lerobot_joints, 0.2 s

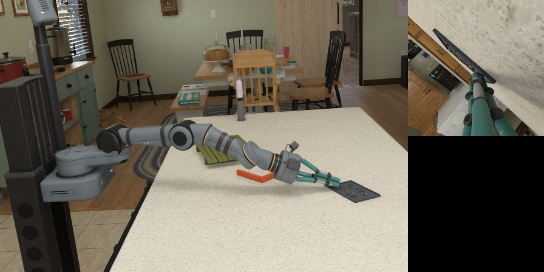R joints -6 24 77 37 88 19 -15, 981 -142 23, 93 0 -38, -38 -1 -93, 3. Torso joints 549. Base. Camera 714 -1645 631, -10 96 -27, 99 8 -8
{"j1.pos": -5.6, "j2.pos": 23.6, "j3.pos": 77.2, "j4.pos": 36.6, "j5.pos": 88.1, "j6.pos": 19.3, "j7.pos": -14.9, "grip.pos": 2, "t1.pos": 549.2, "forward.pos": 0.0, "left.pos": 0.0, "turn_left.pos": 0.0}

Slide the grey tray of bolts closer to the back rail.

{"j1.pos": -5.7, "j2.pos": 23.7, "j3.pos": 77.3, "j4.pos": 36.6, "j5.pos": 88.2, "j6.pos": 19.3, "j7.pos": -15.0, "grip.pos": 5, "t1.pos": 549.1, "forward.pos": 0.0, "left.pos": 0.1, "turn_left.pos": 0.0}
